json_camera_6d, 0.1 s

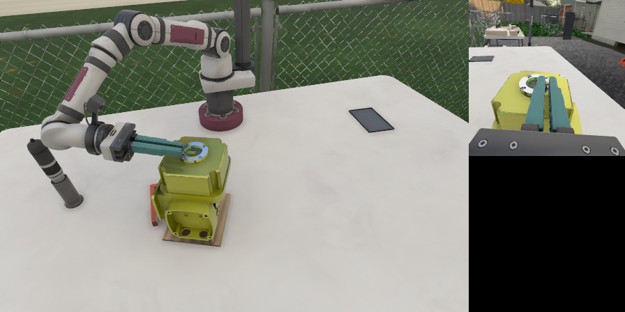R -118 -14 538, 99 14 0, -9 67 -74, 6. Camera 561, -4 -76 -65
{"arm": {"position": [-0.118, -0.014, 0.538], "rotation": [0.105, -0.729, -0.677, -0.094, 0.670, -0.736], "gripper": 0.006}}

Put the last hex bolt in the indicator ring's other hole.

{"arm": {"position": [-0.118, -0.013, 0.538], "rotation": [0.105, -0.729, -0.676, -0.094, 0.670, -0.737], "gripper": 0.000}}
